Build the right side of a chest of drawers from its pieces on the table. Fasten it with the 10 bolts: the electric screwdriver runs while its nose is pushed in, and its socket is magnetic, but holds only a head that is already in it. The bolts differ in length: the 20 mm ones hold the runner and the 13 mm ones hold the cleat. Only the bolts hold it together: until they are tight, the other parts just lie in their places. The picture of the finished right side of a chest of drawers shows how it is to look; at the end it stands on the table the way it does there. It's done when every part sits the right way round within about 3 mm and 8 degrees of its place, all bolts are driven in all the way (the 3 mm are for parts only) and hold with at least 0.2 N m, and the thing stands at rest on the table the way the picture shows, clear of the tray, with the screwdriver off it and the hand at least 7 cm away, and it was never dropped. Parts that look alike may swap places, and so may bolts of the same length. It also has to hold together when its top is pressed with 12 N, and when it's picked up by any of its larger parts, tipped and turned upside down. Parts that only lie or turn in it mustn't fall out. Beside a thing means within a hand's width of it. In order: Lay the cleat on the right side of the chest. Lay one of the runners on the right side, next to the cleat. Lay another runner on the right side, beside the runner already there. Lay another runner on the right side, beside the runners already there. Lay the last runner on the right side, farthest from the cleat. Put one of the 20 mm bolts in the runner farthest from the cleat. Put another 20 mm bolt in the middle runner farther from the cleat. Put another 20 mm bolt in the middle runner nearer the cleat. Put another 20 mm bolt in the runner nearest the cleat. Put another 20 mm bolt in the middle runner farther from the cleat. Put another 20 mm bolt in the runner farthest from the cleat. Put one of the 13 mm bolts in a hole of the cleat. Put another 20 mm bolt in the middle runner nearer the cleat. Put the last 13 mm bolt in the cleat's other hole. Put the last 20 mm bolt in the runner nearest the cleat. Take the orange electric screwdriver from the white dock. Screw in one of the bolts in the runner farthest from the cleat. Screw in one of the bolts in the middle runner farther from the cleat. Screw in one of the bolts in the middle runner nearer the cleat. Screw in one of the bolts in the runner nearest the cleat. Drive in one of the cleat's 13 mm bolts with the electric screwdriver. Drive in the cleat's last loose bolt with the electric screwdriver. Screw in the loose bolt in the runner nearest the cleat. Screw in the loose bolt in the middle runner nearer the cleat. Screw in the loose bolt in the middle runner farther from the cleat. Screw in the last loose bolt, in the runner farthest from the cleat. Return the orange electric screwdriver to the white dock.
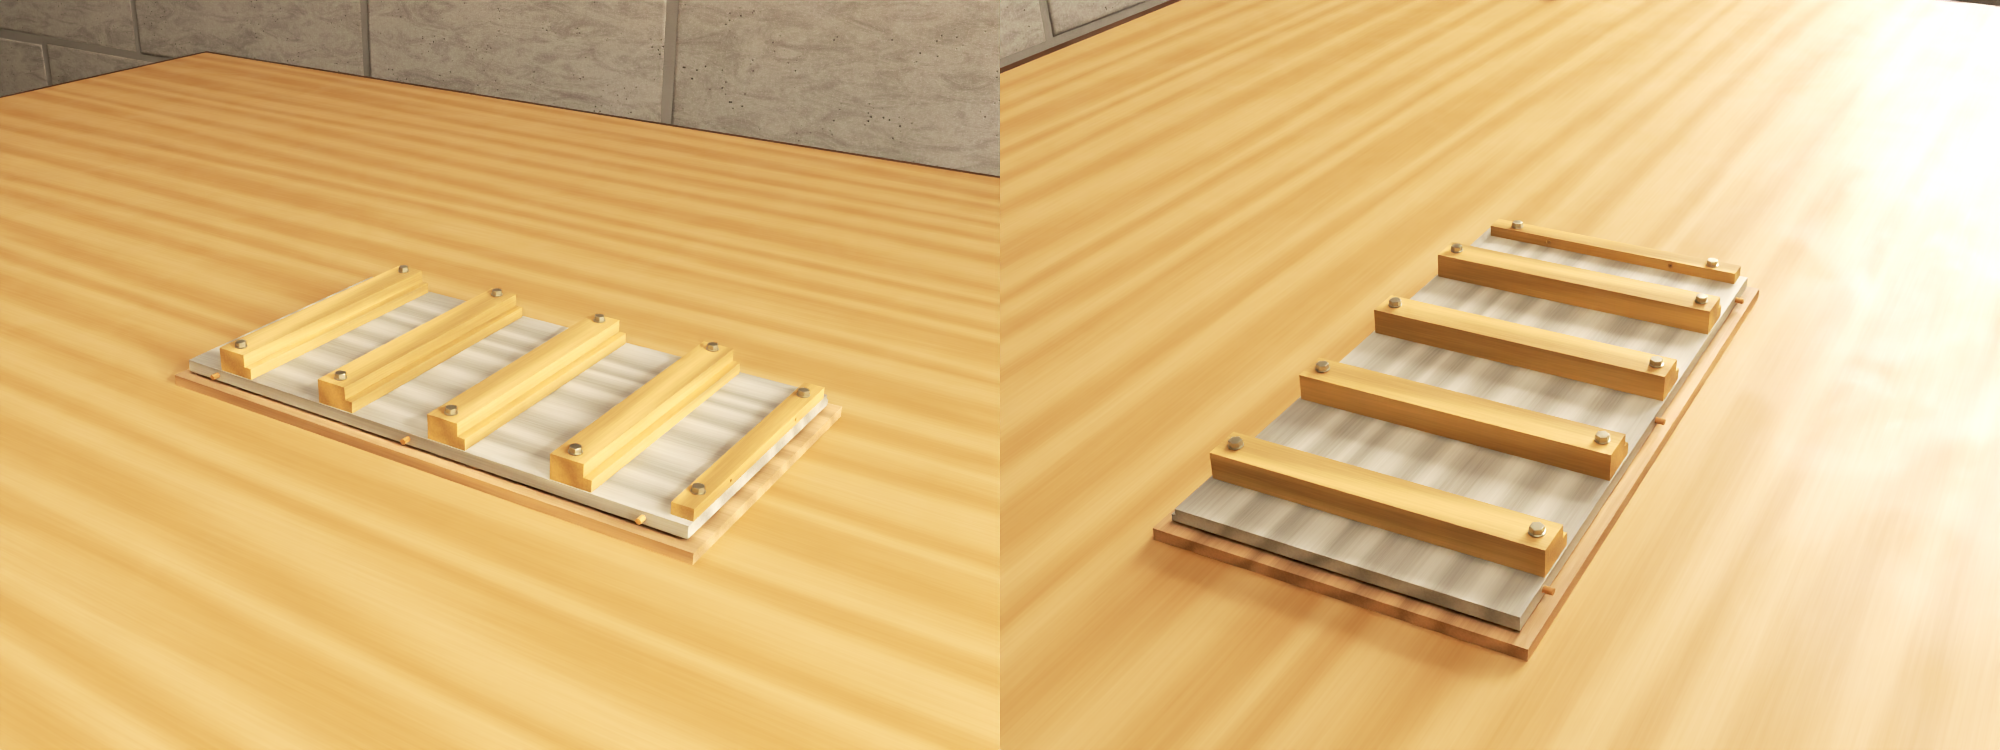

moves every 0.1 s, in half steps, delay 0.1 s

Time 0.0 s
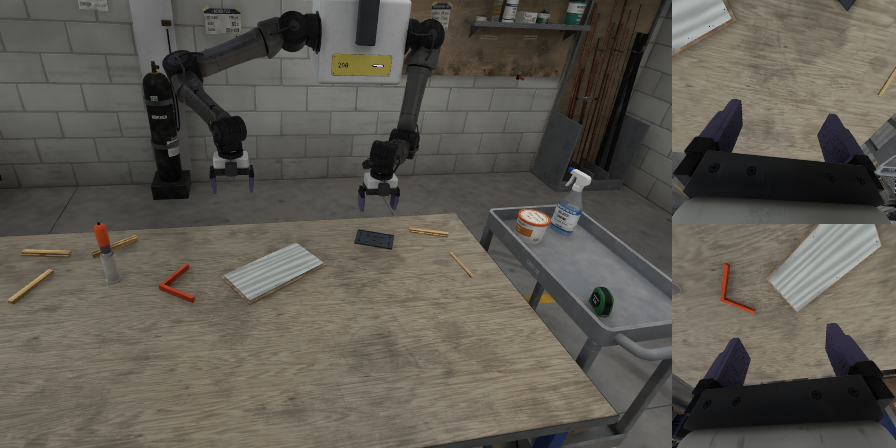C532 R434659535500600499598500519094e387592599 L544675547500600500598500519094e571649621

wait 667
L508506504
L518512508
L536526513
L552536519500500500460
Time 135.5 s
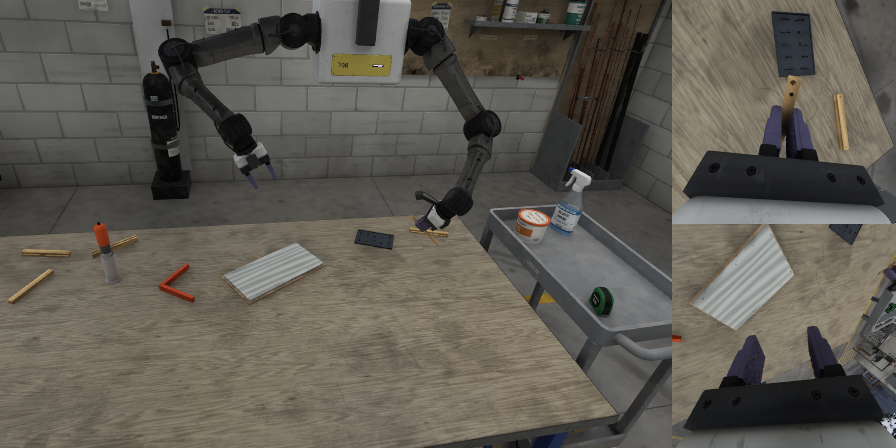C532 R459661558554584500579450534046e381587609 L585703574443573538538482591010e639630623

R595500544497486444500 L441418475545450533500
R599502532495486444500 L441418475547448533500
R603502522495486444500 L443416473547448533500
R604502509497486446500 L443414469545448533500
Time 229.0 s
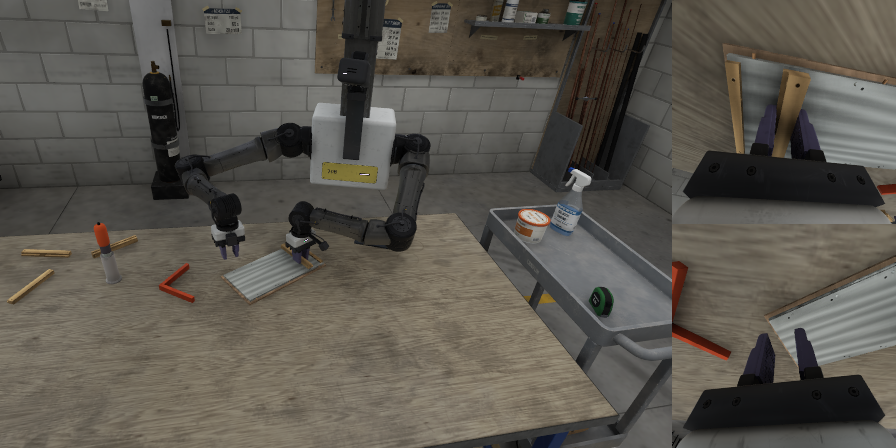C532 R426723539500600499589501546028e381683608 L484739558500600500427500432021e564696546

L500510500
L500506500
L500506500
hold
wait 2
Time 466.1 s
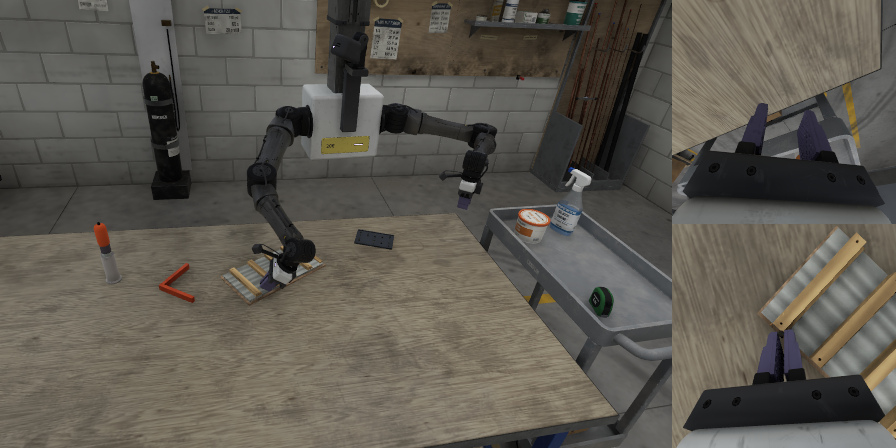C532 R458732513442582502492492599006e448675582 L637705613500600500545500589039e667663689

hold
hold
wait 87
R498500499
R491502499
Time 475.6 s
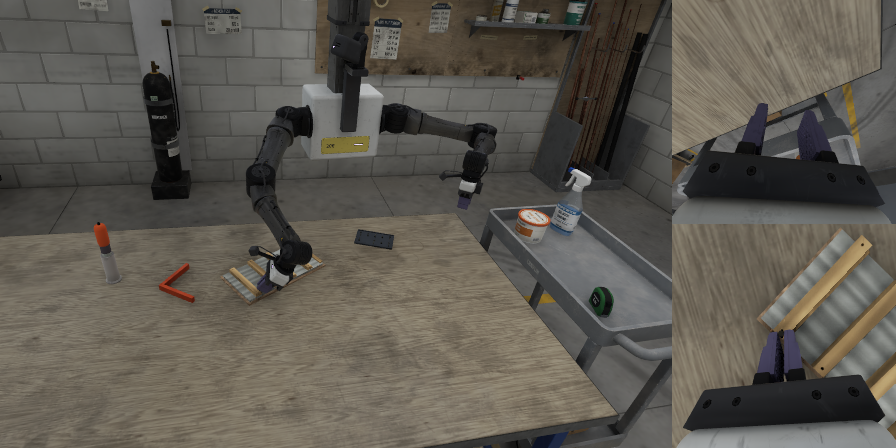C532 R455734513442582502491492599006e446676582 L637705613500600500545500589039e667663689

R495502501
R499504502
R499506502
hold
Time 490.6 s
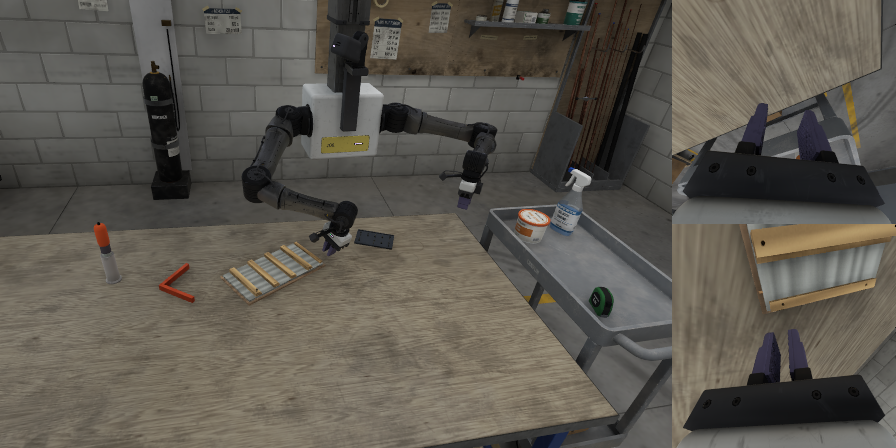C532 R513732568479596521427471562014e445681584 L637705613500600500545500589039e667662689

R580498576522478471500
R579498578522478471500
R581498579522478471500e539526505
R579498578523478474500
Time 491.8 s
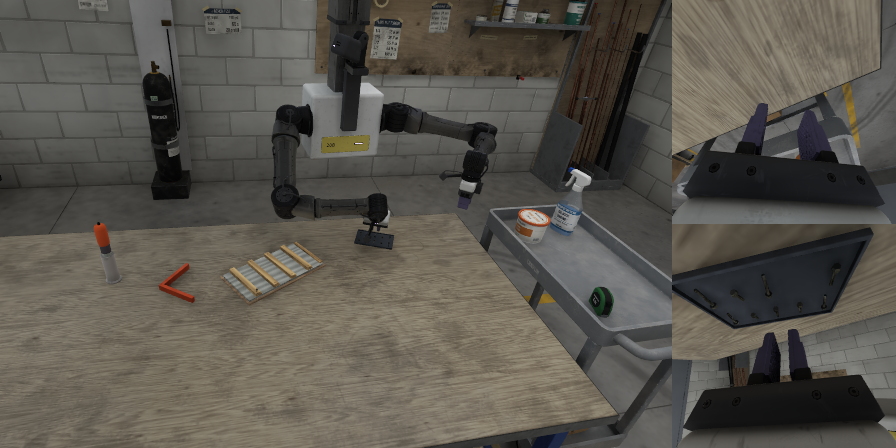C532 R555733610511582557402500519014e468699591 L637705613500600500545500589039e667662689

R502506504501500498500
R502502501
hold
hold
hold
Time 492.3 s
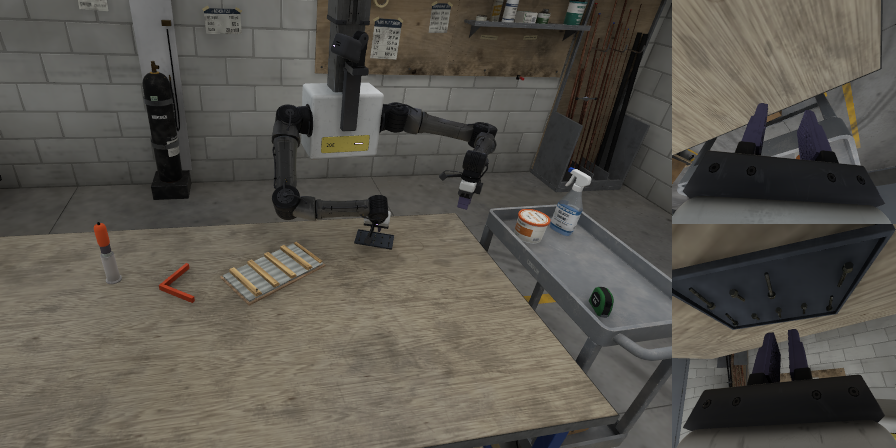C532 R555734611511581557402500519014e469700591 L637705613500600500545500589039e666662689

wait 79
R500506500
R500514500500502500500
R500520500
R498524499500504500500
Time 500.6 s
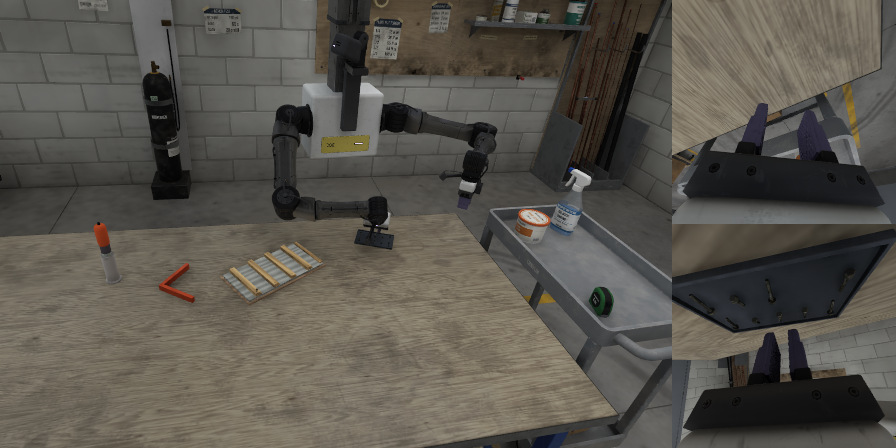C532 R555736611512581557402500520014e468701592 L637705613500600500545500589039e666662689

R498522499
R498518499
R501512498
R503510499
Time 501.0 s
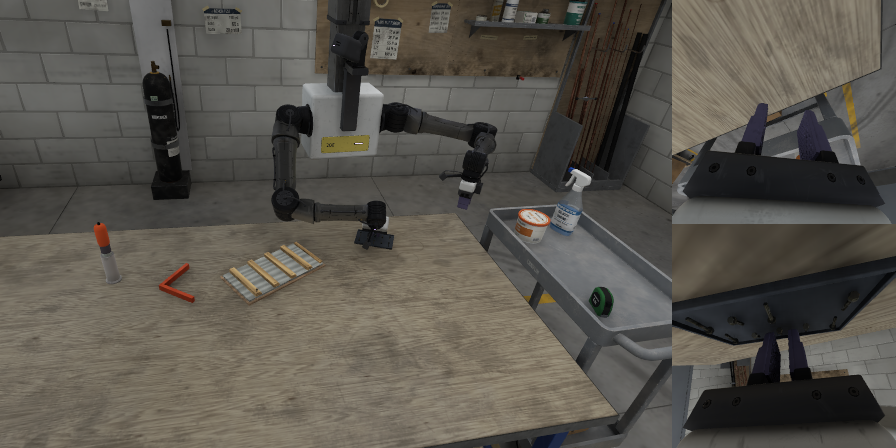C532 R555740610512581557402500521014e468703593 L637705613500600500545500589039e666662689

hold
hold
R500502500500500500495
hold
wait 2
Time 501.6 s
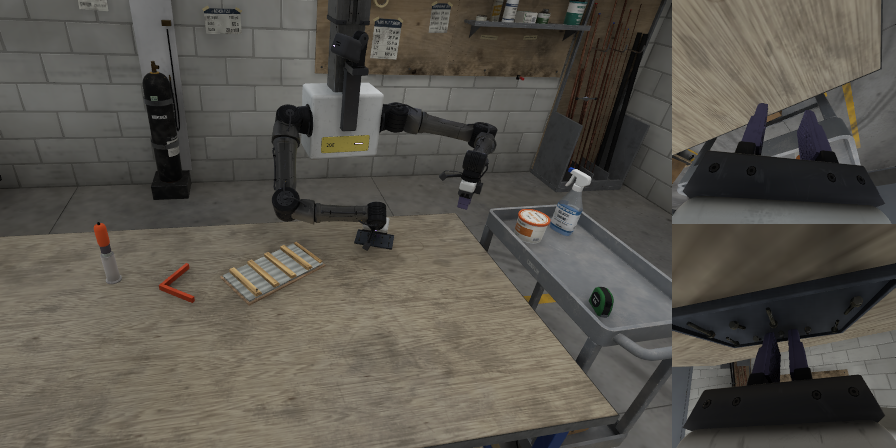C532 R555740610512581557402500521008e468703593 L637705613500600500545500589039e666662689

R500502500498500499497
hold
hold
hold
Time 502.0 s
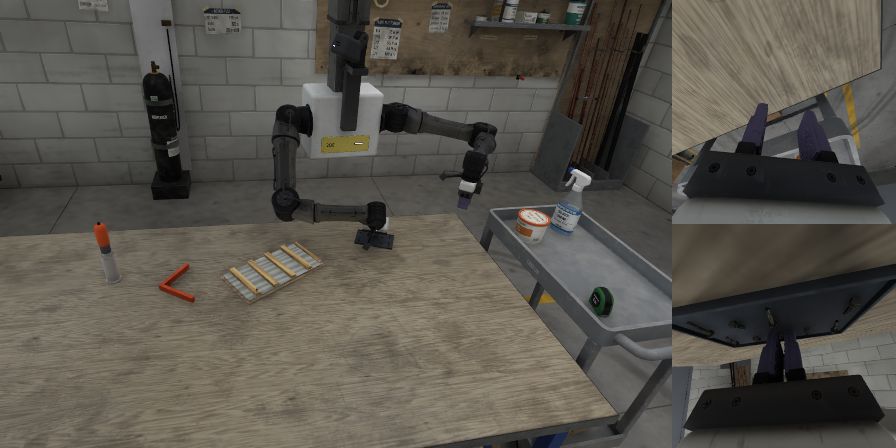C532 R555740610513582557402501521006e468703593 L637705613500600500545500589039e666662689

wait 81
R499500502
R499492502
R496484495499502502500e497486489
R487476483496506507500
R473474467491510511500
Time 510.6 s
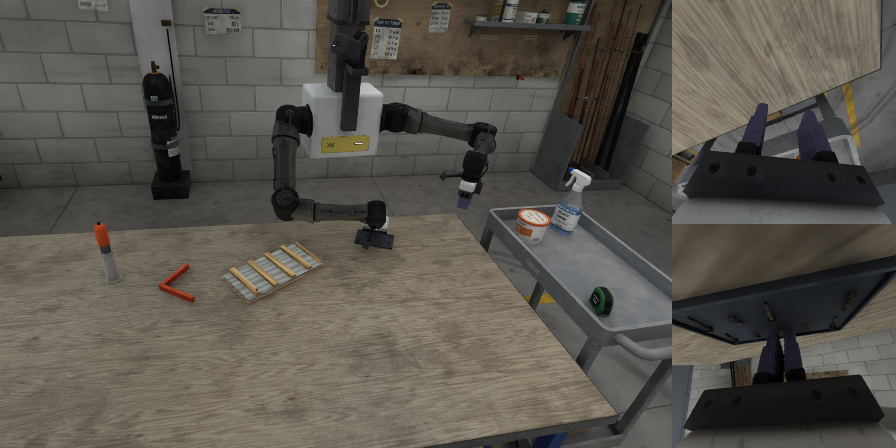C532 R555738610512582556402500522006e467700591 L637705613500600500545500589039e667662689

R456478450488516516500
R442486437485522521500
R433492429481526524500
R431496425480526525500
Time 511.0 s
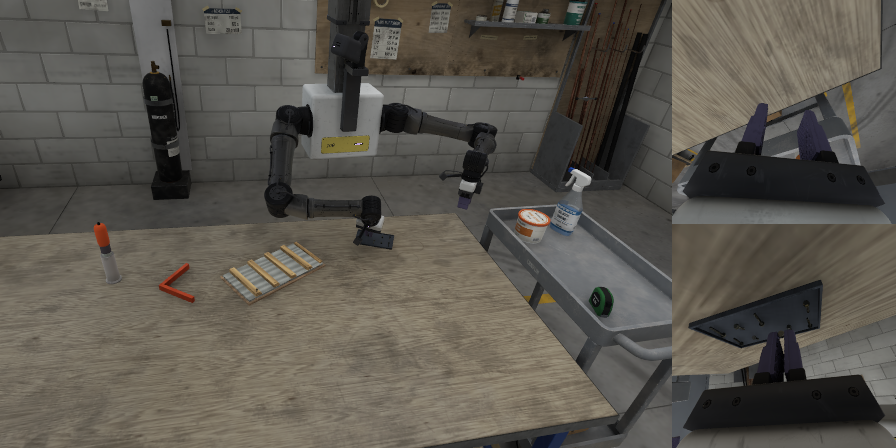C532 R545734598508588546407490535006e458694588 L637705613500600500545500589039e667662689

R432496424480528525500
R432496424481528528500
R430496423479528527500
R427496423479528527500e466462491
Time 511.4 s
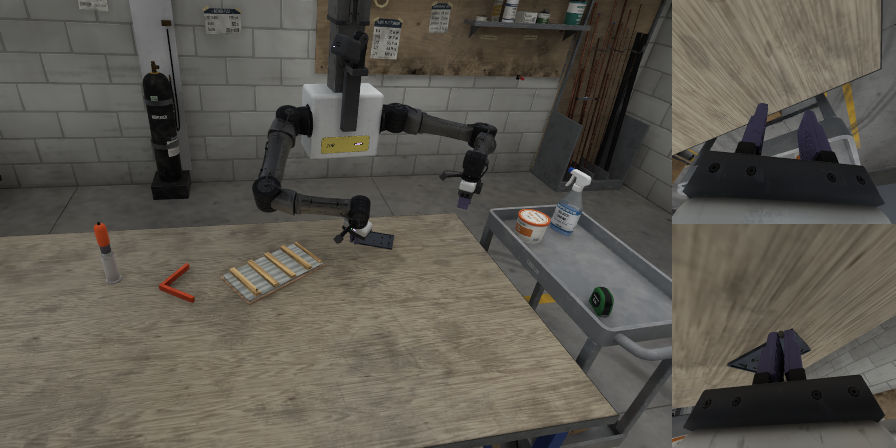C532 R530733582498595532419480555006e450687586 L637705613500600500545500589039e667662689

R427496423480528525500
R427494423480526525500
R428496426479526527500
R428494426479528527500
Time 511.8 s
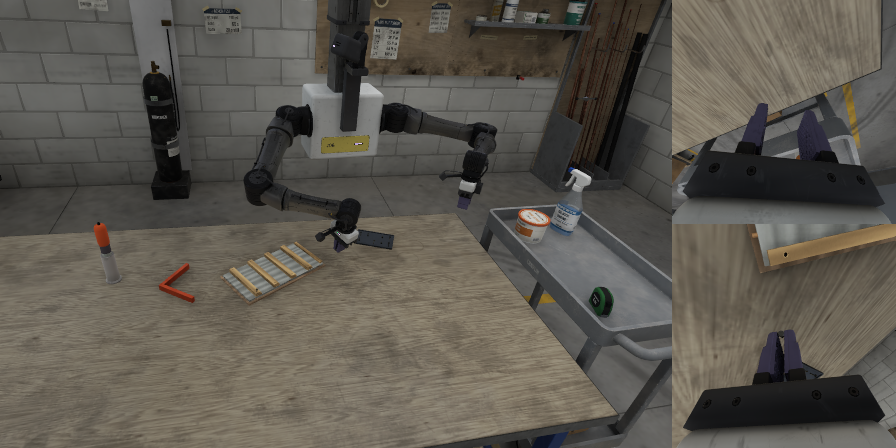C532 R514732566485597519437476574006e443680584 L637705613500600500545500589039e667662689

R426494425479528527500
R426492425479528527500
R426494425479526527500
R426494425480526525500
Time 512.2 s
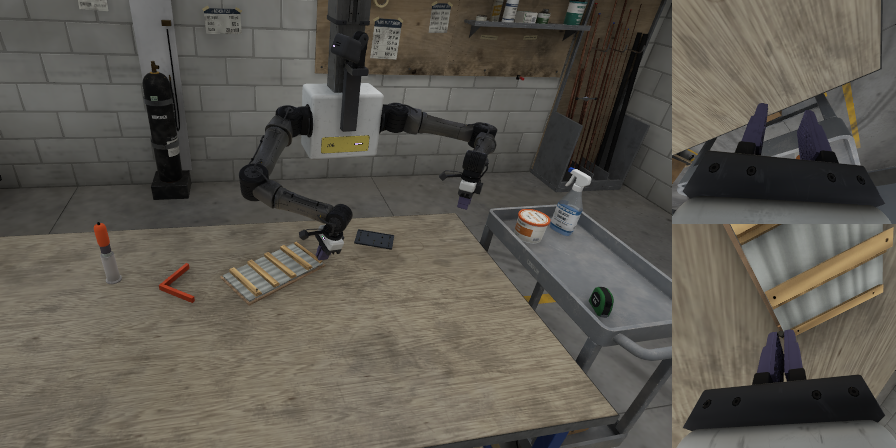C532 R498731550469595509458478588006e441676584 L637705613500600500545500589039e667662689

R428492426480528525500e501478494
R429494429479528527500
R431494428479526527500
R436500436482522522500
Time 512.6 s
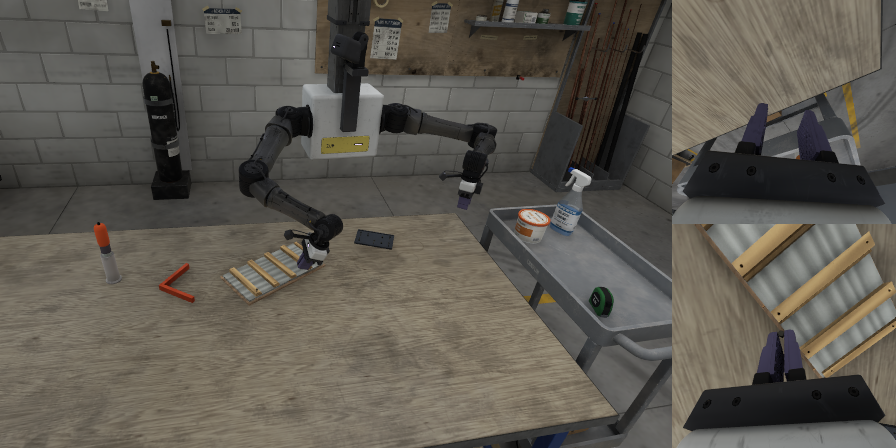C532 R482730534453588504481486597006e442673583 L637705613500600500545500589039e667663689

R448508450485516517500
R464514467490510513500
R480516483494506506500
R491512495
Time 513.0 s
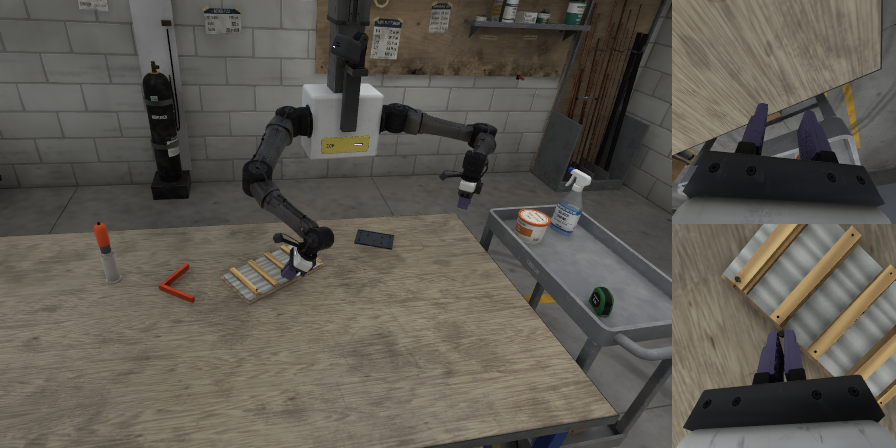C532 R472731525443582502494493600006e445674582 L637705613500600500545500589039e667663689

R497506498499500502500
hold
hold
hold
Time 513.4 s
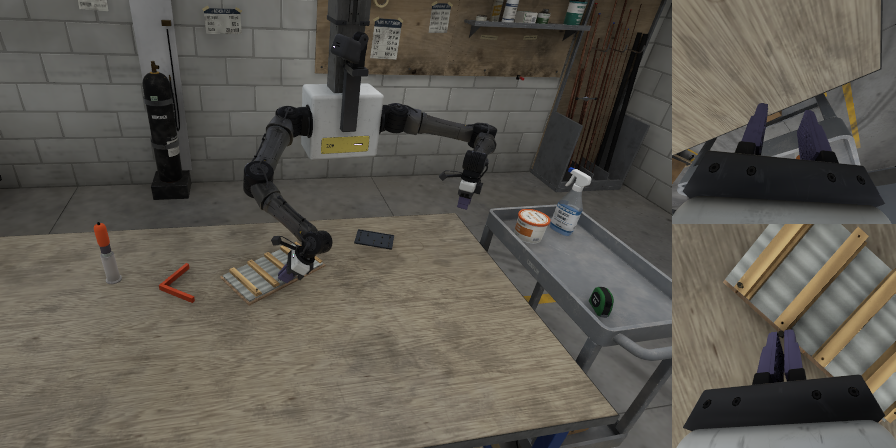C532 R471732524443582502494494600006e445674582 L637705613500600500545500589039e667663689

hold
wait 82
R496502500
R488504500500502500500
R483506501
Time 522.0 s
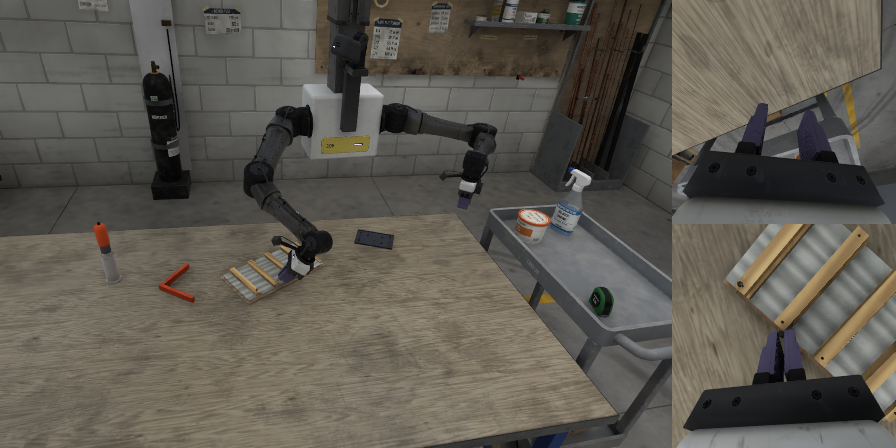C532 R471732524443582502494494600006e444674582 L637705613500600500545500589039e667663689

R480508502
R485508502
R490504501
R497504501
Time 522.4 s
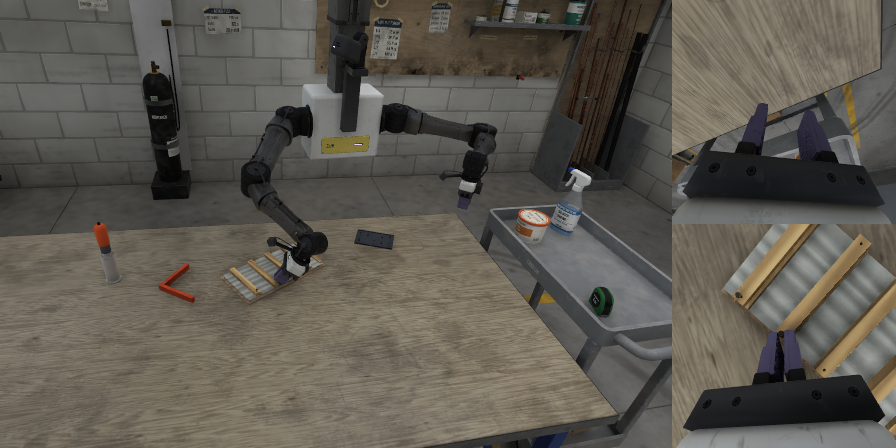C532 R467734525443582502495494600006e442675583 L637705613500600500545500589039e667663689

R500506500
R500506500
R497504501
hold
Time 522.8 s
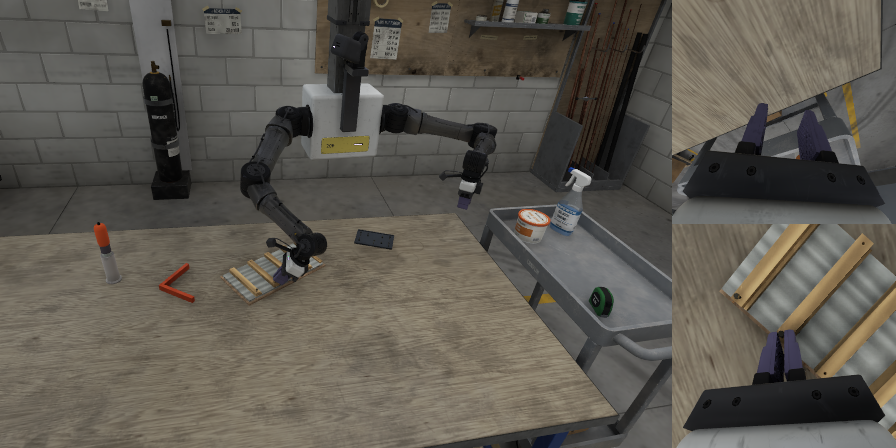C532 R467735525443582502495494600006e442675583 L637705613500600500545500589039e667663689

hold
R496502500
hold
R495502501
hold
R497502501499500506500
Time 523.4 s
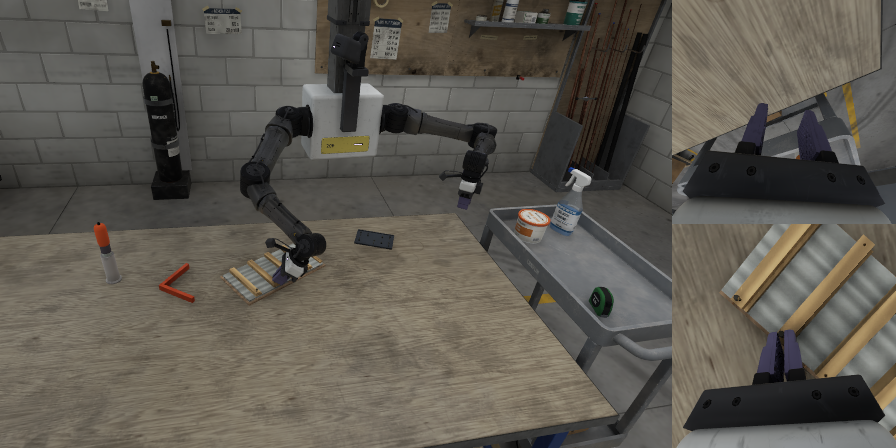C532 R467735525443582502495494600006e441675583 L637705613500600500545500589039e667663689

R500502500500500516500
R500502500501500517500
hold
hold
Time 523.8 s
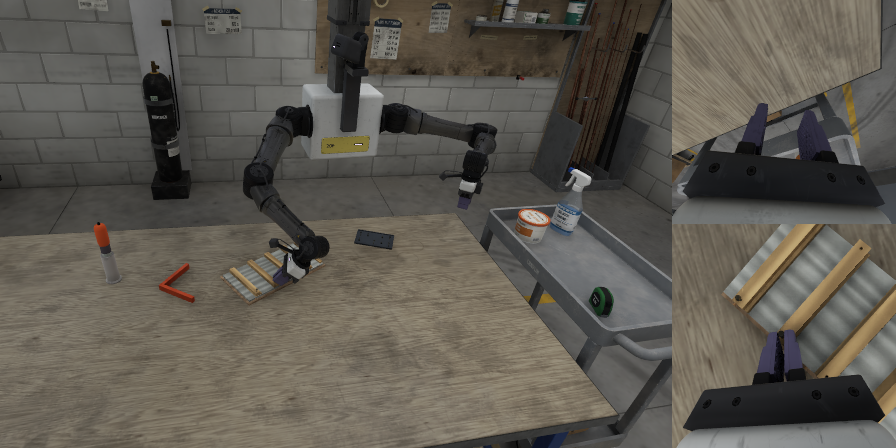C532 R467735525436577502495493600006e445676583 L637705613500600500545500589039e667663689

hold
hold
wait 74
R500500500499500502500
R500502500500500504500
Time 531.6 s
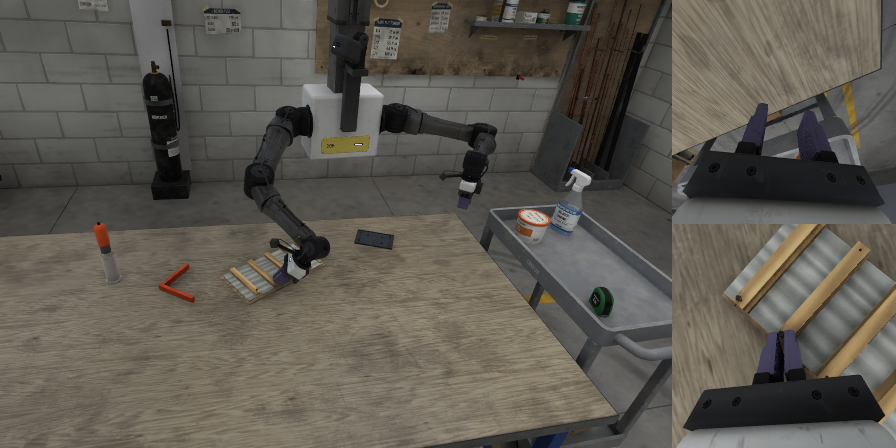C532 R467735525436577502495493600006e445676583 L637705613500600500545500589039e667663689

R500502500501500510500
R500504500501500517500
R500504500501500517500
R501504503500500516500
